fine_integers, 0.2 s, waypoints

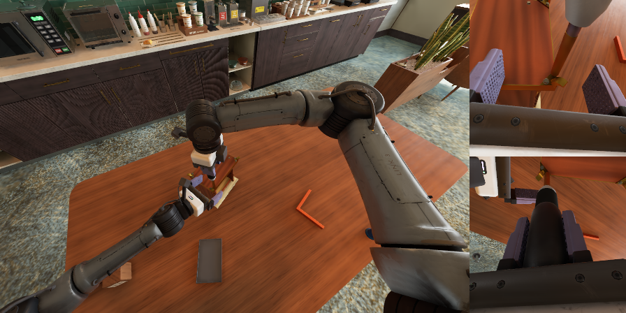R 491 -89 356, 0 1 -100, 73 -69 0, 34. L 499 -64 211, 39 -88 -26, -92 -40 -1, 94. Base. Head -27 54. Camera 225 -33 763, 52 -27 -81, -45 -89 0
49113,-8914,35590,-28778,-12435,-129,3407,49872,-6373,21116,17356,-11380,13344,9400,0,0,0,-4714,9416

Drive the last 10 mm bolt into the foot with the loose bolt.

49110,-8914,35090,-28786,-12432,-164,0,49846,-6339,21003,17397,-11343,13292,9400,10,0,0,-4729,9409
